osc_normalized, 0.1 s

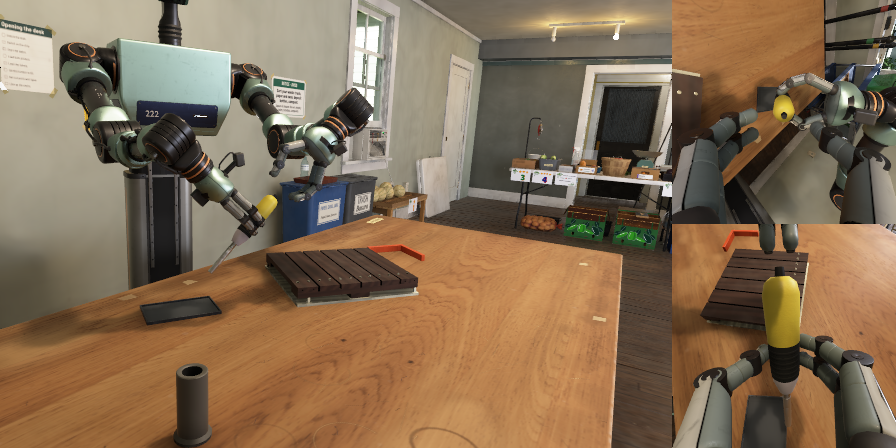R 653 -9 952, -1 70 -72, 100 0 -1, 26, tips 0 -22 145, 12 22 146, -12 21 147. L 655 73 1032, 1 -71 -71, 1 -71 71, 57, tips 0 38 145, 12 -37 147, -12 -36 146. Base. Camera 1544 -415 1168, -80 56 -21, 56 83 5

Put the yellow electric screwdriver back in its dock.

[0.000, 0.000, 0.000, 0.000, 0.000, 0.000, 0.82, 0.000, 0.000, 0.000, 0.000, 0.000, 0.000, 0.000, 0.000, 0.000, -0.002, -0.002, 0.001, 0.000, 0.000, 0.000, 0.08, 0.000, 0.000, 0.000, 0.000, 0.000, 0.000, 0.000, 0.000, 0.000, 0.006, 0.003, 0.002]
